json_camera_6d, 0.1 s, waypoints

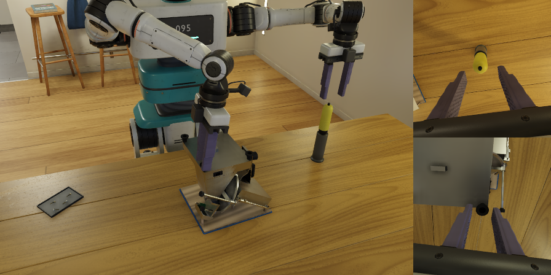R -8 61 908, -13 86 50, 31 51 -80, 36. L 414 -146 1146, 0 84 54, 95 -17 27, 58. Base. Camera 753, 0 -85 -53
{"right": {"position": [-0.008, 0.061, 0.908], "rotation": [0.943, -0.051, 0.330, 0.309, 0.509, -0.803], "gripper": 0.036}, "left": {"position": [0.414, -0.146, 1.146], "rotation": [-0.313, -0.512, 0.800, 0.950, -0.166, 0.265], "gripper": 0.058}, "base": [0.000, 0.000, 0.000]}

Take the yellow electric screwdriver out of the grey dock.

{"right": {"position": [-0.027, 0.044, 0.897], "rotation": [0.942, -0.050, 0.330, 0.309, 0.506, -0.805], "gripper": 0.076}, "left": {"position": [0.414, -0.146, 1.147], "rotation": [-0.323, -0.514, 0.795, 0.946, -0.173, 0.273], "gripper": 0.058}, "base": [0.000, 0.000, 0.000]}
